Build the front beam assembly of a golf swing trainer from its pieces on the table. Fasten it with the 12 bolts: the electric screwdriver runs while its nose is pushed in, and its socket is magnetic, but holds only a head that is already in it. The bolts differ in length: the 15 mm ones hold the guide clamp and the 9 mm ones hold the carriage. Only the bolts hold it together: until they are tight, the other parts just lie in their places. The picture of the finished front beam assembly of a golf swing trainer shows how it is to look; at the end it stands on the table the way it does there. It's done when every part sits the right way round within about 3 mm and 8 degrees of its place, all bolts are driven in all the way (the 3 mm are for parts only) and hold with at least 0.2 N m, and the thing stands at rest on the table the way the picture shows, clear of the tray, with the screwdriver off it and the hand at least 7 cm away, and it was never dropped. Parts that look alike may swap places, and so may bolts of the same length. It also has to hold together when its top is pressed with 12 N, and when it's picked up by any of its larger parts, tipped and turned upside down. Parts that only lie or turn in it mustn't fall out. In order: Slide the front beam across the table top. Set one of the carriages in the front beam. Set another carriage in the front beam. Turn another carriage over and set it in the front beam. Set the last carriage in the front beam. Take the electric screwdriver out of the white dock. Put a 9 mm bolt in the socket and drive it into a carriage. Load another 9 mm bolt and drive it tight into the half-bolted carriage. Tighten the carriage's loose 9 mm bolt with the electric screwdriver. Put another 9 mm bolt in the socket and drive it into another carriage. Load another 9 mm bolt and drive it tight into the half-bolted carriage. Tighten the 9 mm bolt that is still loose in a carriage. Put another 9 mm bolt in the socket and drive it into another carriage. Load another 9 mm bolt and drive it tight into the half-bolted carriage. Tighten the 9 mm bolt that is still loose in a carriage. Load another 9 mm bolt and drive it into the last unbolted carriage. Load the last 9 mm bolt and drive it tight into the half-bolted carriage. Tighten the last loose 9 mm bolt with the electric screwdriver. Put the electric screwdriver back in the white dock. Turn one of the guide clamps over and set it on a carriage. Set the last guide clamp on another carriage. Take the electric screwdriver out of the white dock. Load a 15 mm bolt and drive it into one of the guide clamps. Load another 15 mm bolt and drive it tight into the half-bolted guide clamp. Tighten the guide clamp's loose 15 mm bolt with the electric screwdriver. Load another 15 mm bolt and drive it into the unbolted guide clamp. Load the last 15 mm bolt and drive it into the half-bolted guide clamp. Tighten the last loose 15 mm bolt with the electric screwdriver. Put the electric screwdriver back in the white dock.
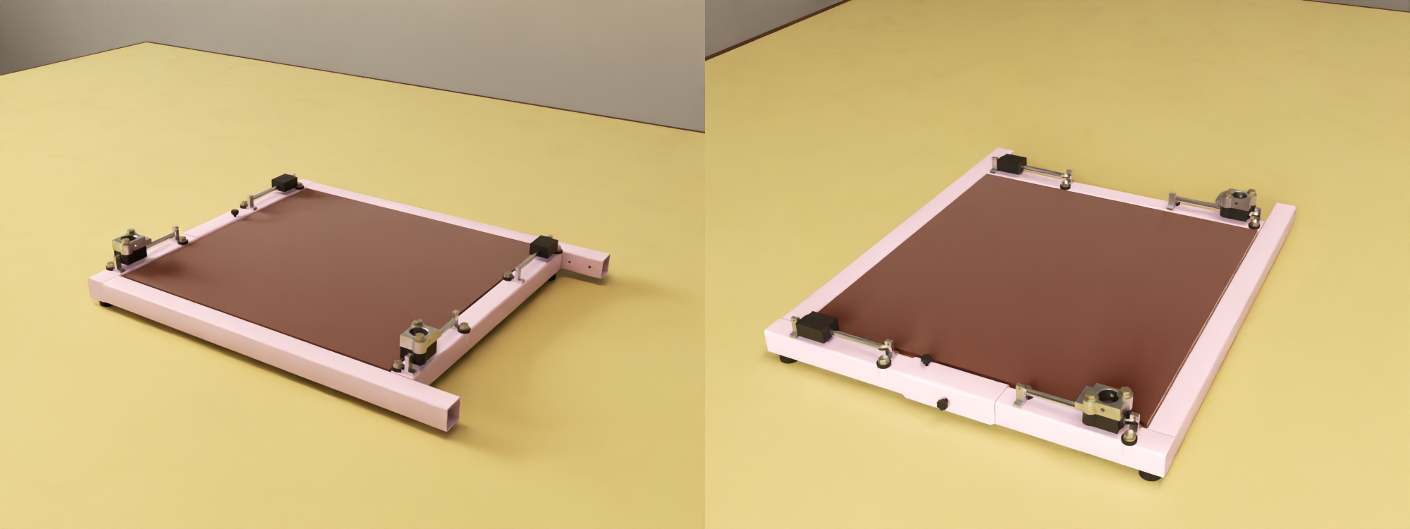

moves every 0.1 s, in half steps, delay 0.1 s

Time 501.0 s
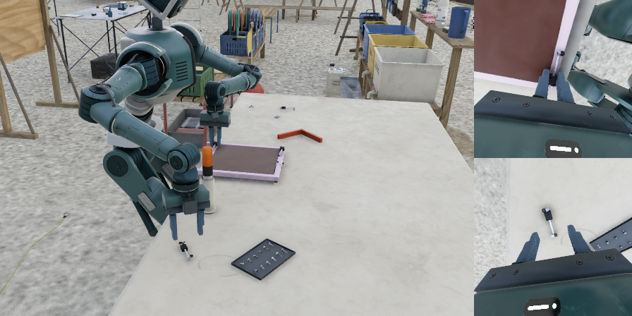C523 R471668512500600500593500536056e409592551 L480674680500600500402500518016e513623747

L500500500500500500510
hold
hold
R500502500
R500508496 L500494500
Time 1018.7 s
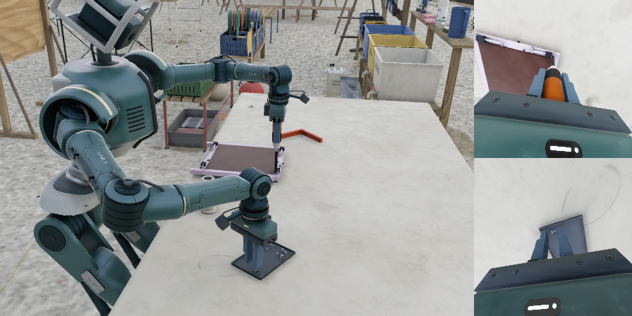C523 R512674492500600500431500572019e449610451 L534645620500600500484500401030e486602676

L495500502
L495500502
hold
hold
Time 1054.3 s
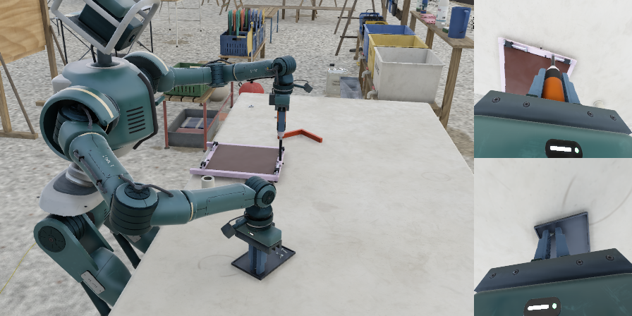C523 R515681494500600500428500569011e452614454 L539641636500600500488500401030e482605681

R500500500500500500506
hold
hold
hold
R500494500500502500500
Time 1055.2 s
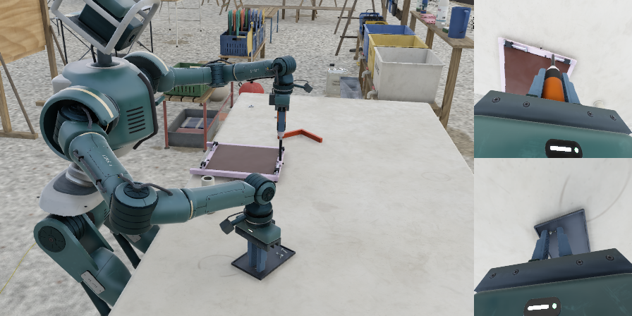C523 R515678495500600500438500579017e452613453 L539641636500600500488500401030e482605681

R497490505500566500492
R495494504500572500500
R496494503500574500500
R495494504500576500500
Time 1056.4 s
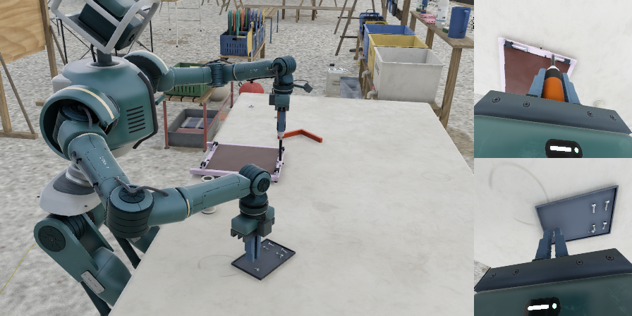C523 R513674496500600501568499573009e451615453 L539641636500600500488500401030e481605681

hold
R500500500500500500500
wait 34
R500504500
R501508498
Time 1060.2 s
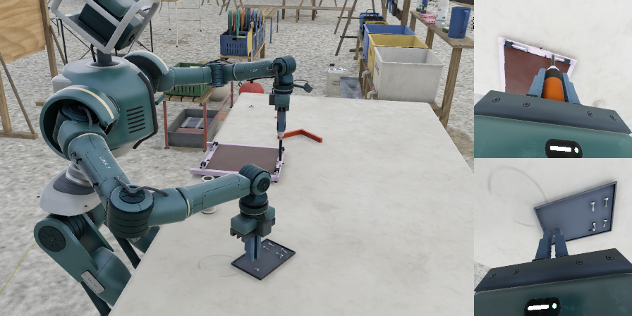C523 R513674497500600501569499572009e451615453 L539641636500600500488500401030e481605681

R502512496
R502516496500502500500
R501520498
R500522500
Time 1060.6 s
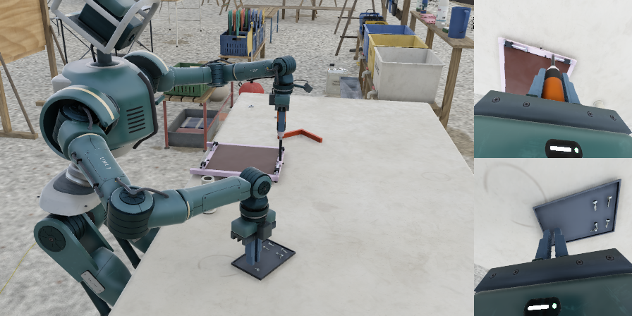C523 R513678496500600501570499571009e451616453 L539641636500600500488500401030e481605681

R500518500
R501512498
R501508498
R503506499
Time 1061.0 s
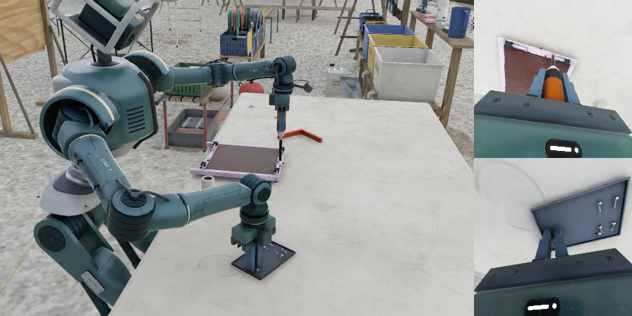C523 R513680496500600501570499572009e451618454 L539641636500600500488500401030e481605681

hold
hold
R500502500500500500491
hold
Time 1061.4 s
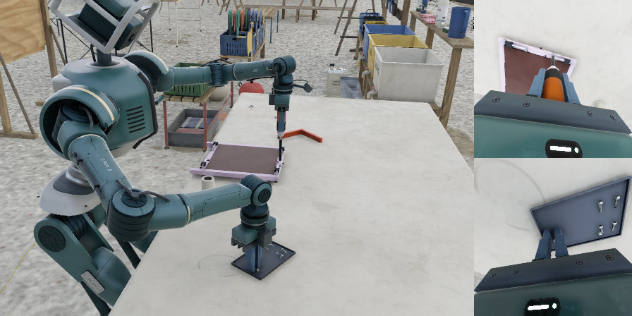C523 R513681496500600501570500571009e451618454 L539641636500600500488500401030e481605681

hold
hold
hold
hold
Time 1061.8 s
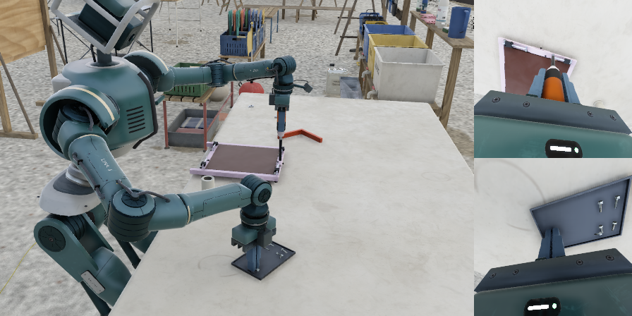C523 R513681496500600500570500571002e451618454 L539641636500600500488500401030e481605681

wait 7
R502500501 L498494495
R502494501 L493486487
R500482504504494497500 L487472473e507480495
R496470507510484494500 L479458455e514462491
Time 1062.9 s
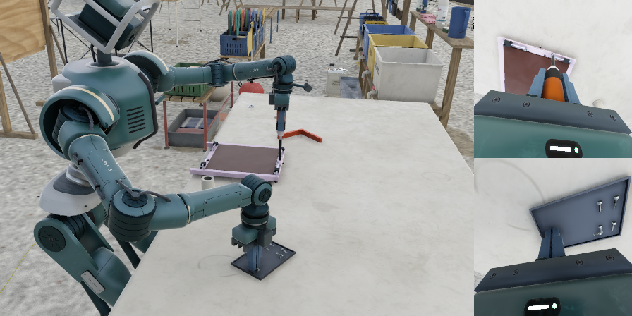C523 R514680496500600501570499572002e451617454 L538639634500600500488500401030e482603680

R493464512518470492500 L473446440e519450485
R490464519526458489500e469486477 L472438430499502502500e521444477
R487462525529448484500 L473434428e521434473
R485468528532444479500 L475436429500502500500e522434468
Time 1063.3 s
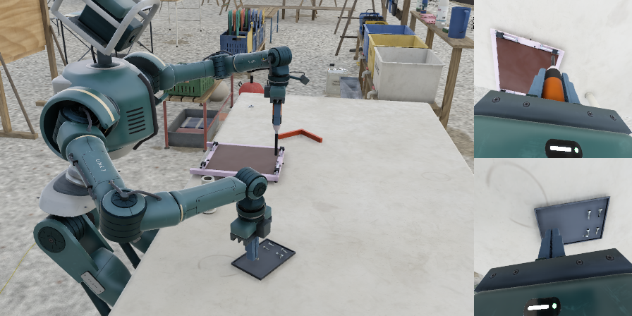C523 R512672499505599516549483585002e444614449 L532627621500600500487500401030e487591676

R484468530532442474500 L477446429e520442463
R486464531532442470500 L472458421e523452458
R487466532531444467500 L466472416e520456454
R487468532529446463500 L463484412500502500500
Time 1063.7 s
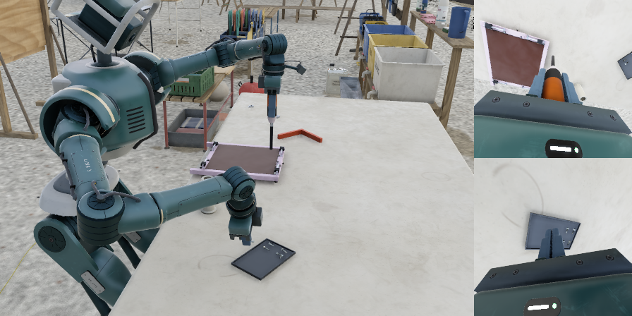C523 R509664506512590542504457590002e436614444 L527617605500600500487500401030e491580666

R484478534529448459500 L461496408
R483480536529452454500 L461500404
R479486539528454452500 L458502402e525482434
R478492540526456448500 L454500405497502501500
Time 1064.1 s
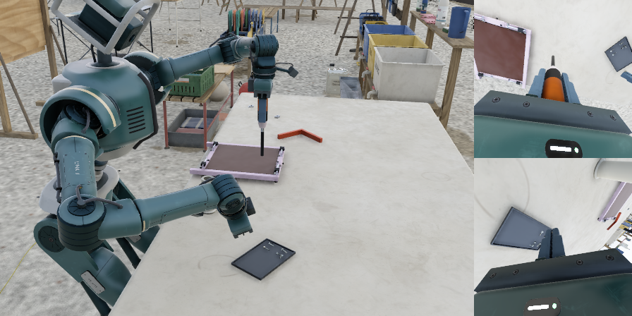C523 R505659514518574565457446573002e427616442 L518616585500600501486501401030e497576653

R478494540525460445500 L454498405
R477494538524464443500 L460498406
R476492537524466438500 L462498407500502500500
R476494537523470437500 L462498411
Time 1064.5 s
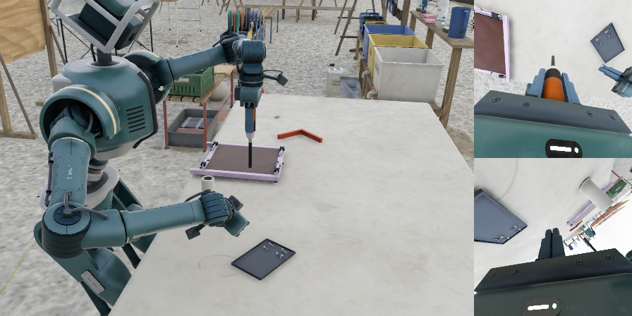C523 R500658522523551583420461546002e420621442 L509616564500600500485500401030e501573635

R479496534521476441500 L461500413
R485500528519480449500 L461502413
R490502519515486460500 L461502413
R493502512510492473500 L462502416500502500500
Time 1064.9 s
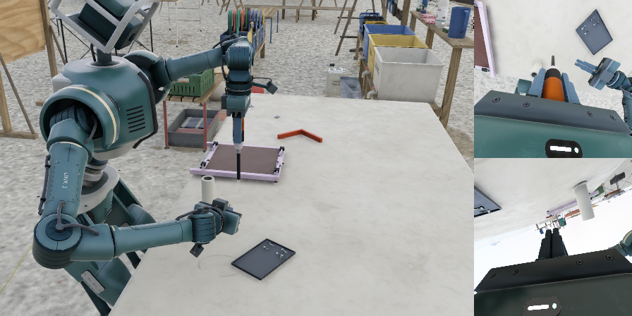C523 R496657529524529593404492528002e415630446 L500617545500600500484500401030e500572617

R496502507505496487500 L468506428
L478512445
L488516464
R500500500498500499500 L496516482
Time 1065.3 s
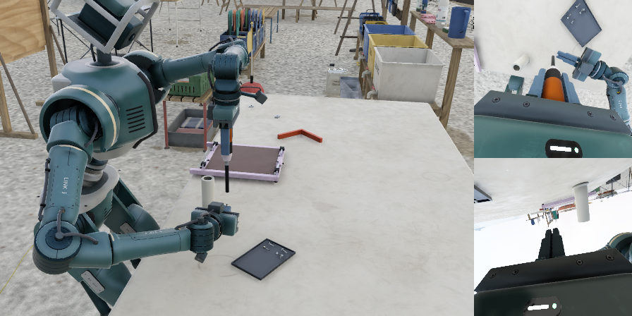C523 R495658530524523594403500525002e415632447 L494619530500600501484501401030e497572605

L500514496
L504510500
hold
hold
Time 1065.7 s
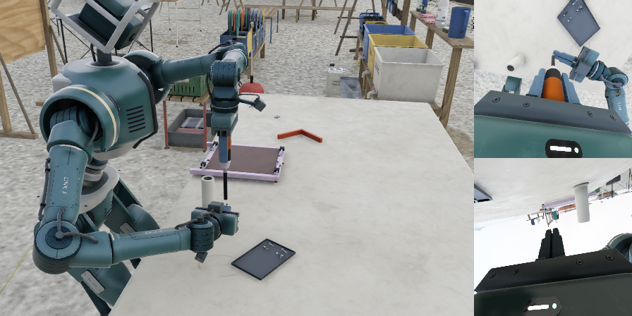C523 R495658530524524594403500525002e415632446 L495622530500600500484500401030e498574604

hold
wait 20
L500504500
L502512501
L502512501
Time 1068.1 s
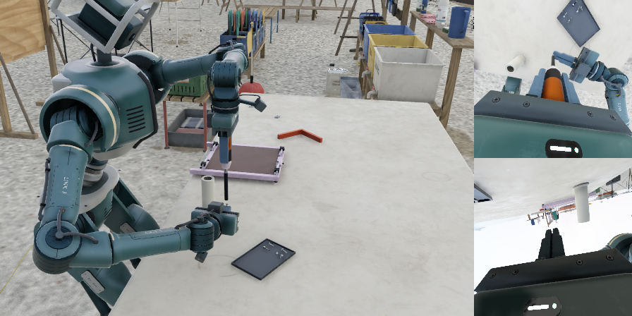C523 R495658530524524594403500525002e415632446 L495623530500600500484500401030e498574604

L502502501
L500496500500506500500
L500496500500520500500
L500500500500530500500
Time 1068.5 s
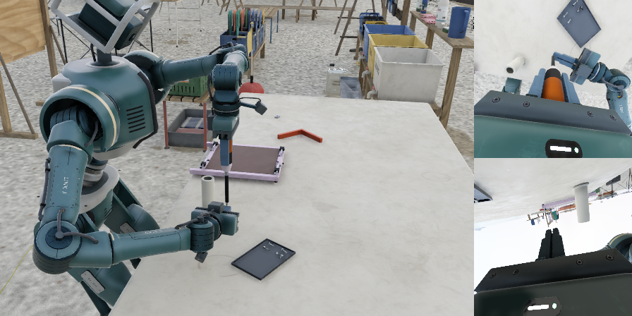C523 R495658530524524594403500525002e415632446 L495623530500600500477500403030e498575604

L501502503500534500500
L499500502500534500500
L499498502498534499500
L497500501500534500500
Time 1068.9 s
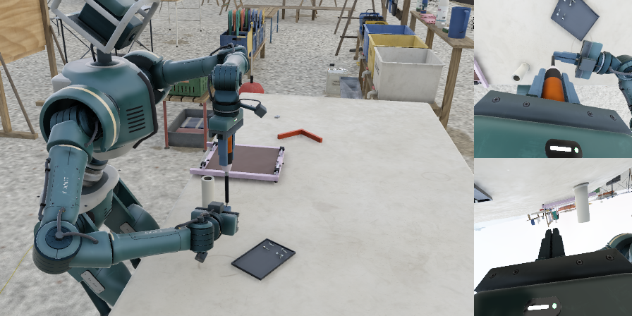C523 R495658530524524594403500525002e415632446 L495624530500600500456500410030e498576605

L498500499500534500500
L499500497500534500500
L501500498500534500500
L503500499500534500500
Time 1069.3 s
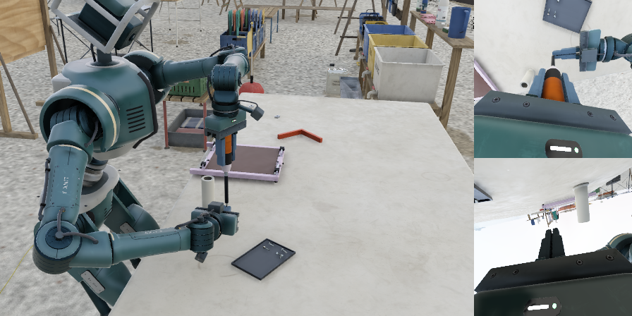C523 R495658530524524594403500525002e415632446 L495624530500600500432500426030e498577604

L504500502500534500500
L503500504500534500500
L502500505500534500500
L500500504500534500500
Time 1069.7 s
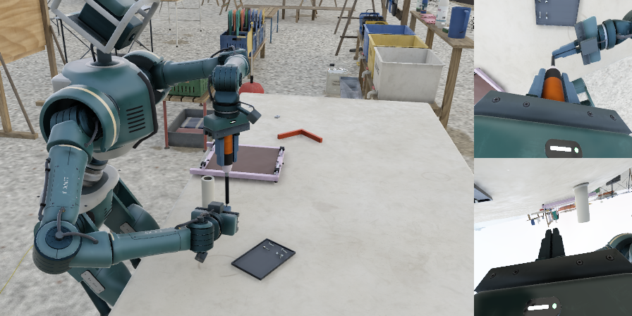C523 R495658530524524594403500525002e415632446 L496625530500600500418500443030e499578605

L497500501500534500500
L496500500500534500500
R500498500 L496500498500534500500
L498500499500528500500
